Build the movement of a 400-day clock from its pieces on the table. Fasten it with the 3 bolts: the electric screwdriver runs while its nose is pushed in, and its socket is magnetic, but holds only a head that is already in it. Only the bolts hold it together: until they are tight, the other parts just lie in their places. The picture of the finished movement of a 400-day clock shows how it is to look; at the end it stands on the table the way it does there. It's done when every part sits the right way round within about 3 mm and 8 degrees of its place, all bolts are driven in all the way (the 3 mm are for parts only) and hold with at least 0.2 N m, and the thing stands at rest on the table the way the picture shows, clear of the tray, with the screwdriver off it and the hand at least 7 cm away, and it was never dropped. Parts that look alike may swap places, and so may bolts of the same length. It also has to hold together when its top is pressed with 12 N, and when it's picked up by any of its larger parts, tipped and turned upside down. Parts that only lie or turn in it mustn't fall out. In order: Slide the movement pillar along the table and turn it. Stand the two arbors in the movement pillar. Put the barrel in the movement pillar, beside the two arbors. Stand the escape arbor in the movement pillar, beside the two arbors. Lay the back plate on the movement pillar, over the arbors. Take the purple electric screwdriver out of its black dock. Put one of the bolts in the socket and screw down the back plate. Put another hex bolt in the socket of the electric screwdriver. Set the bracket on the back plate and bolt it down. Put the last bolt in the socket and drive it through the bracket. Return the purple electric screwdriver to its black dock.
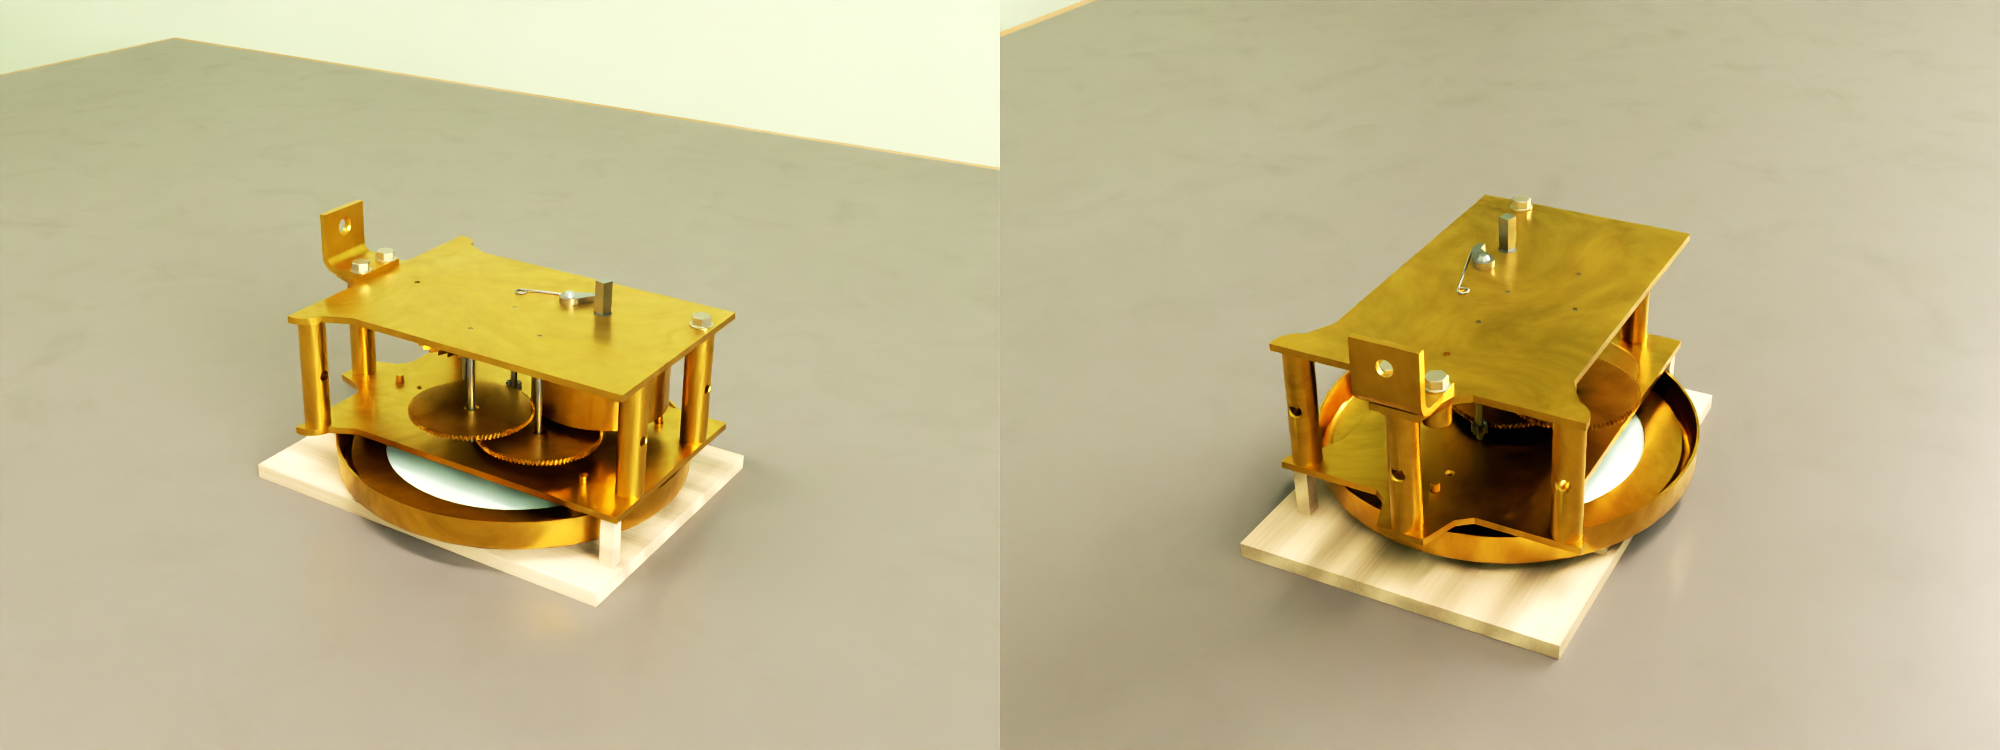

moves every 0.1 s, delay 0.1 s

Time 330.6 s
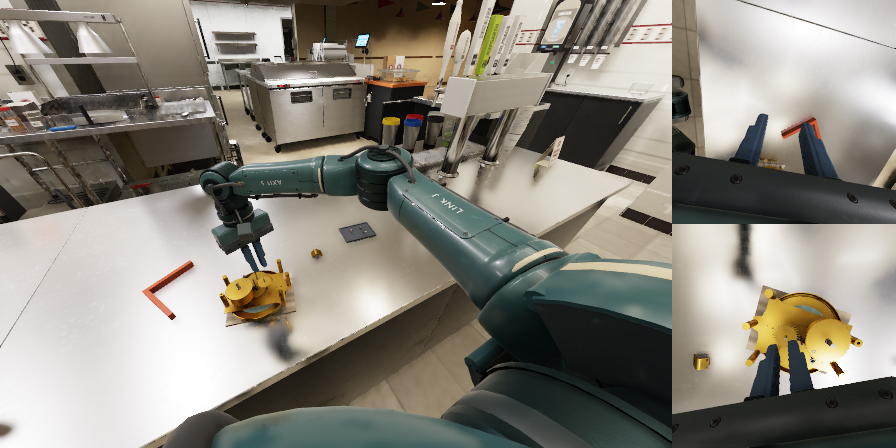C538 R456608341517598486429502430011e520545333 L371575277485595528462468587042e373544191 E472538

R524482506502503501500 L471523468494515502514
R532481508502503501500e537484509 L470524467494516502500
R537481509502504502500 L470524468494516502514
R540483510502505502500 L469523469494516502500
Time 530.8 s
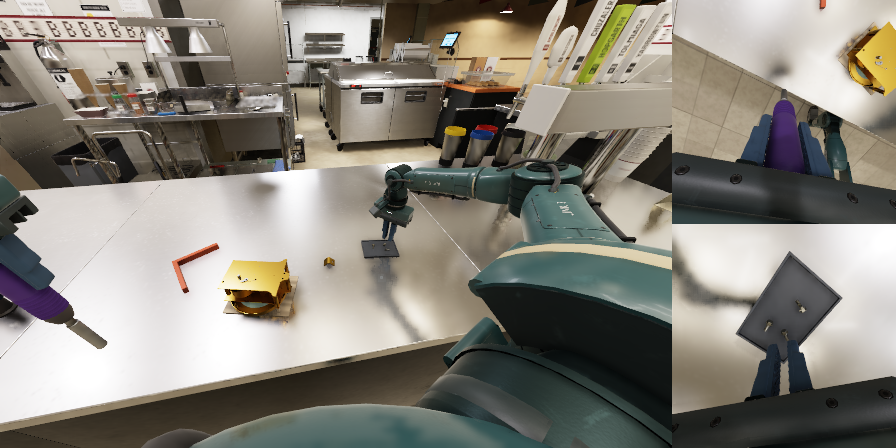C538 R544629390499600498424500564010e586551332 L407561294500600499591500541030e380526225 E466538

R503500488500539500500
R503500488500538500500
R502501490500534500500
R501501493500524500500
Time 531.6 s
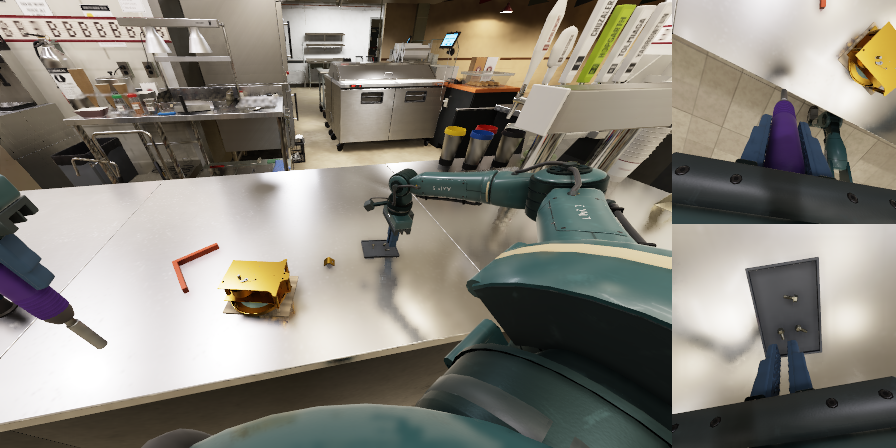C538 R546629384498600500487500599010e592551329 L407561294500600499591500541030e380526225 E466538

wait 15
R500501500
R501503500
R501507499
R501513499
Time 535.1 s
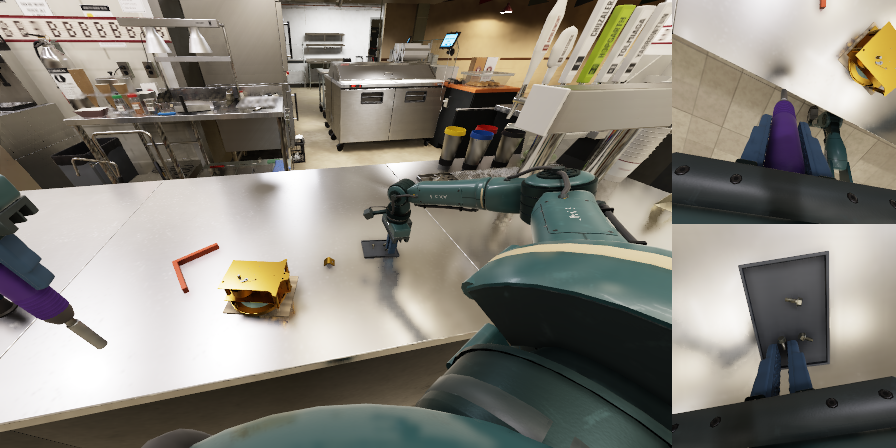C538 R546636384498600500486500599010e590553329 L407561294500600499591500541030e380526225 E466538

hold
hold
hold
hold
hold
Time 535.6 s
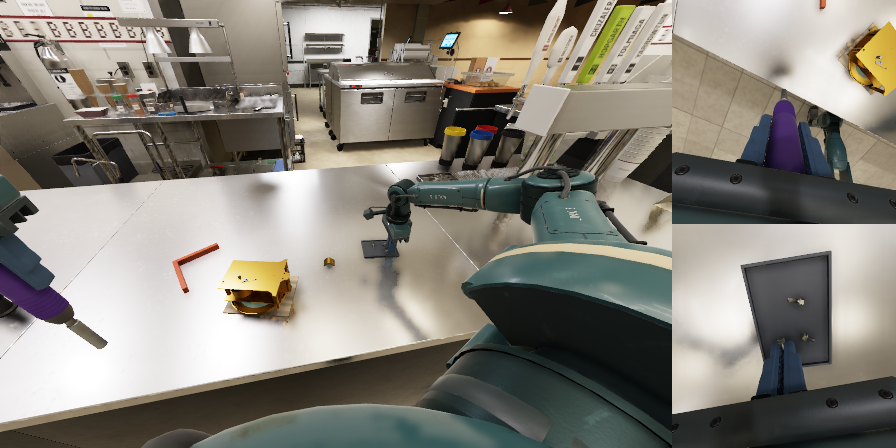C538 R546636383498600499486500599003e591553329 L407561294500600500591500541030e380526226 E466538

hold
hold
hold
hold
hold
hold
R500502501
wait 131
L501497501
R500500500 L503495502e502493501
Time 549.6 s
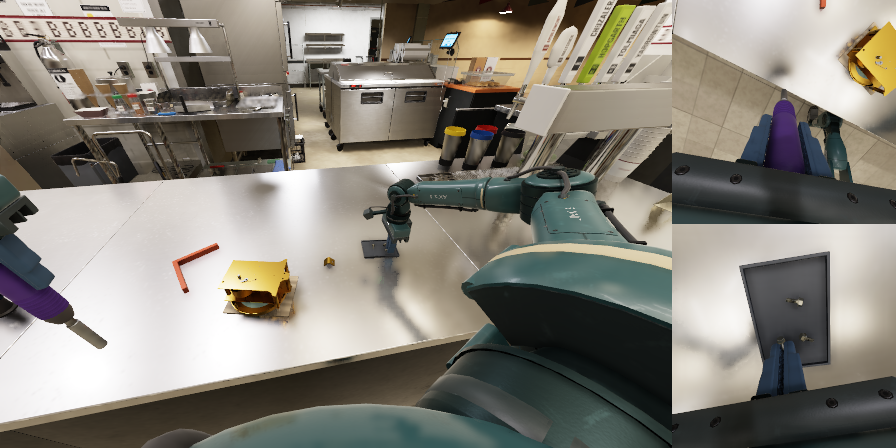C538 R546636384498600500486500599003e590553329 L407561294500600499591500541030e380526225 E466538

R499495500 L507487505e506485503
R498490499499500501500 L511477508e511478507
R492486495498500503500e503494499 L516468511e516471511
R483484489498499506500 L519462514e520469515
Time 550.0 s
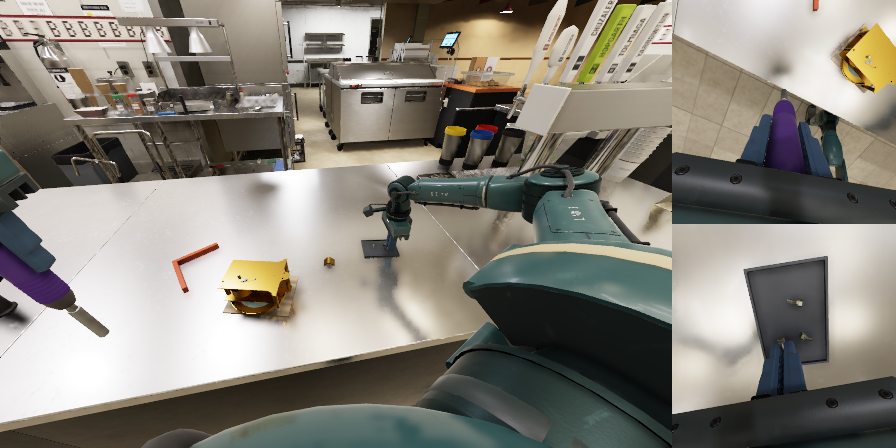C538 R545633383497600499486501599003e591552329 L411554297500600499591500541030e383520227 E466538

R472485483497498509500 L519465514501500500500e521470513
R462486478495498511500 L517472511
R457487474494498513500 L512484507
R456489472494497515500 L506497504
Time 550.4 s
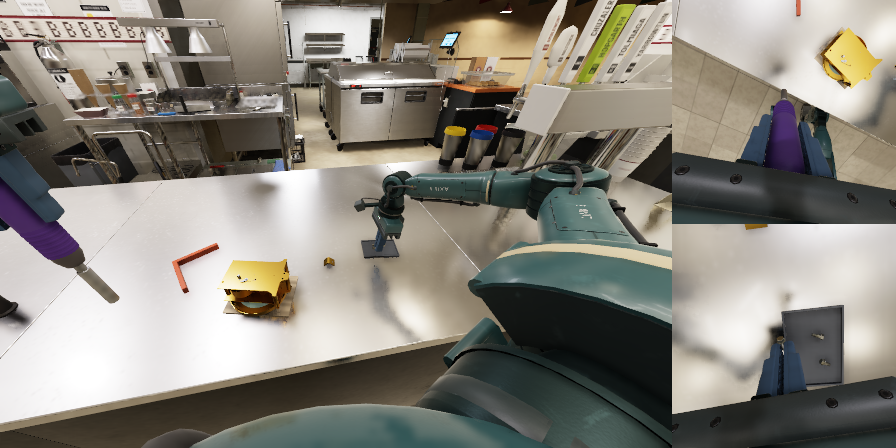C538 R531627375483598493484504599003e592550328 L419540302500600500591500541030e391508233 E466538

R455488470494497515500 L502505501
R456487470494497515500 L500509500
R456486471494497515500 L499507499
R456486472494498515500 L499504500
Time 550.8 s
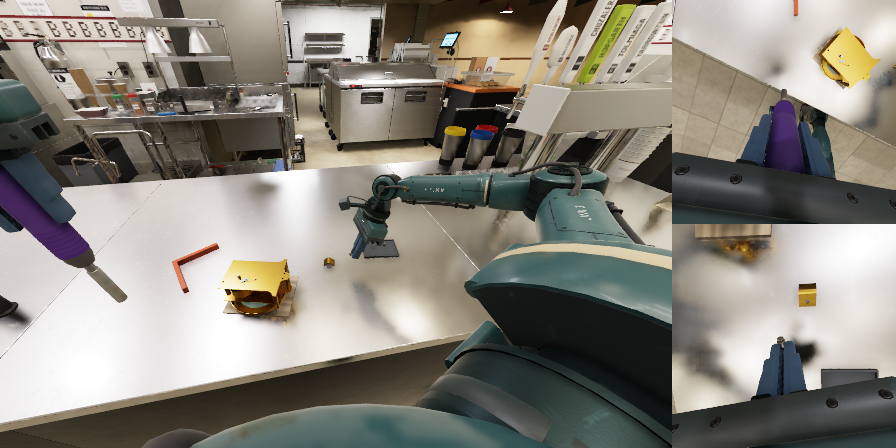C538 R512621362463591483478509597003e592551329 L420543303500600500591500541030e392508234 E466538

R456487472495498515500e494501504 L500501500
R457487472495498515500 L500500500
R456486472495497515500
R456486472495497515500
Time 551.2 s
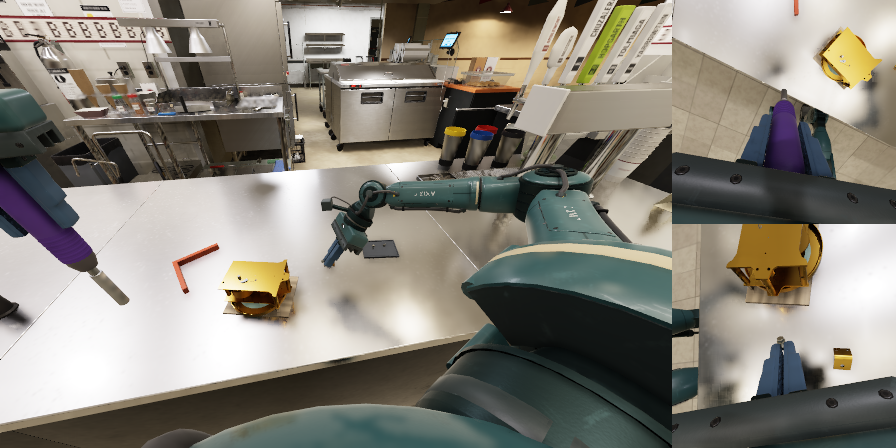C538 R493616350444579475473511596003e589553330 L419544303500600500591500541030e391509234 E466538

R455486471495498516500
R456487471495499516500e486508507
R457487472496499515500
R457487472496498515500
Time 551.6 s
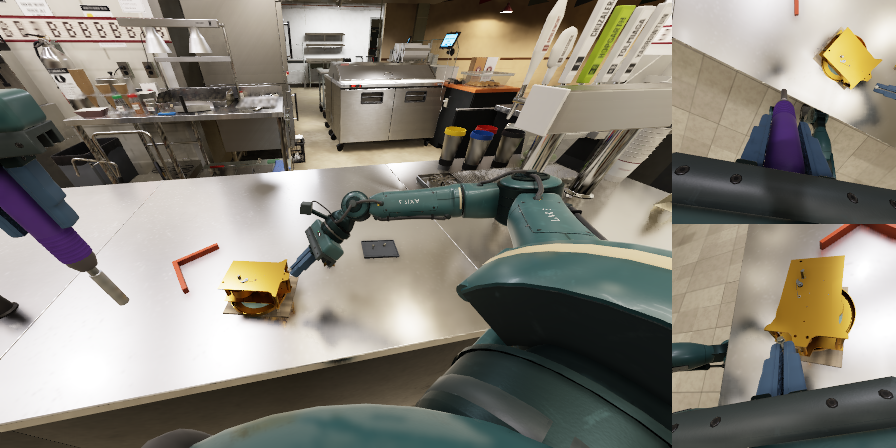C538 R473610337429562468467511594003e583556333 L419544303500600500591500541030e391509234 E466538

R456486472496498516500
R456485472496499516500
R457484473496499515500
R458484474496499515500
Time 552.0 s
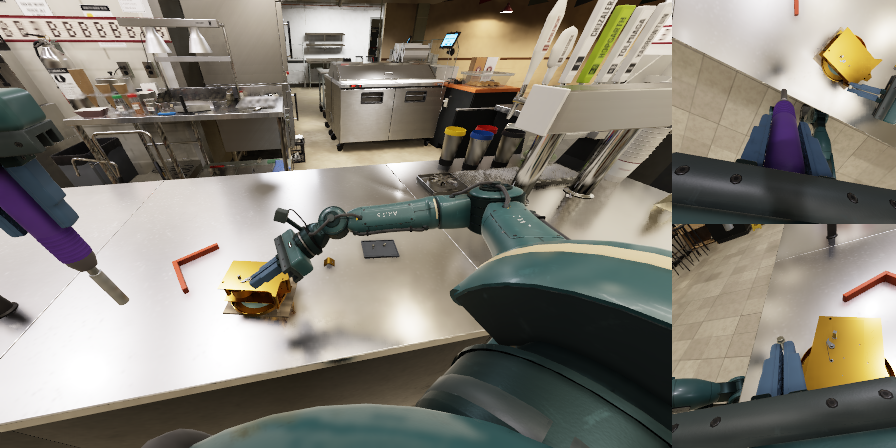C538 R453603325417542463463508592003e574563336 L419544303500600500591500541030e391509234 E466538

R458484475496499515500
R458485473496499516500
R458486473496500516500
R459486473496500515500
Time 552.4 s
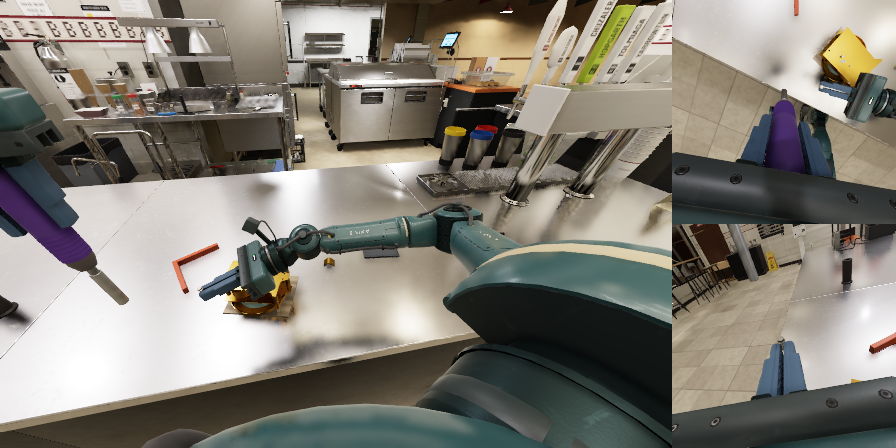C538 R435597313411520459459505591003e561575337 L419544303500600500591500541030e391509234 E466538

R463487475497500513500
R469489479497500512500e471526487
R478491485498500509500
R488495492499500505500
